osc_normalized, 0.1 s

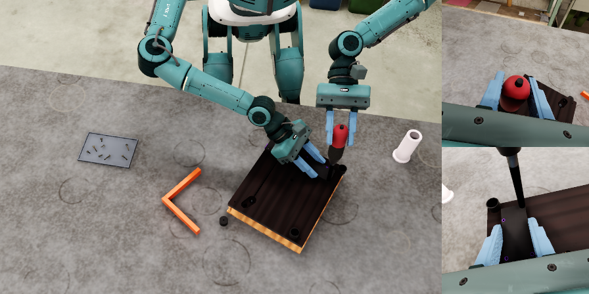R 596 67 825, 50 66 -57, 80 -61 0, 38. L 639 76 1013, 87 -16 -47, -22 -97 -8, 34. Base. Camera 1154 -239 1830, -54 6 -84, 10 100 0

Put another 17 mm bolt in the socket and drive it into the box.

[0.000, 0.000, 0.000, 0.000, 0.000, 0.000, 0.63, 0.000, 0.000, 0.000, 0.000, 0.000, 0.000, 0.83, 0.000, 0.000, 0.000]
